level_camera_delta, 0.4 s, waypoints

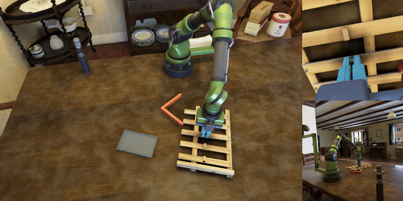R 192 718 459, 0 100 0, -98 0 19, 7. Camera 1508, -3 74 67, 100 4 0

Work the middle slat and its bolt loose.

R499501499500500500519
